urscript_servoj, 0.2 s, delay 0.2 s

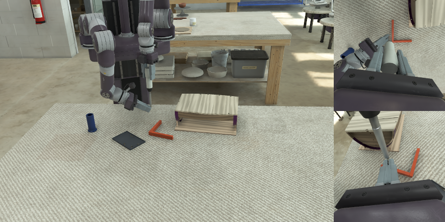R joints -9 79 16 109 -60 -68 156, 324 36 117, 14 84 -52, 99 -17 -1, 2. L joints -27 7 40 110 0 23 -23, 325 52 294, -1 0 -100, 76 65 -1, 34. Torso joints 849. Base. Camera 1728 -164 841, -87 18 -46, 23 97 -4
servoj([-0.1616, 1.3782, 0.2708, 1.9101, -1.0435, -1.1951, 2.7204]) # right
rq_move(250) # right
servoj([-0.4755, 0.1206, 0.6971, 1.9165, 0.0084, 0.4096, -0.4045]) # left
rq_move(162) # left
set_torso([0.849])
set_base([0.000, 0.000, 0.0000])

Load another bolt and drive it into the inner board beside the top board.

rq_move(247) # right
servoj([-0.4886, 0.1207, 0.7036, 1.9192, -0.0132, 0.3924, -0.3359]) # left
rq_move(190) # left
